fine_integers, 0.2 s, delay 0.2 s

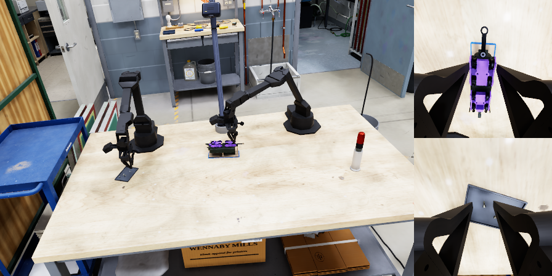R 335 -521 46, -2 0 -100, 100 -3 -2, 30. L 276 27 100, 0 2 -100, 99 -14 0, 40. Camera 1719 -132 1003, -85 1 -52, 7 99 -9
33487,-52132,4561,-22494,-21754,261,3034,27635,2702,10015,-23582,-20502,-215,4009

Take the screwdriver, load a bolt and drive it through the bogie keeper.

33489,-52125,4576,-22514,-21752,243,3066,27652,2655,11028,-23587,-20501,-224,4009
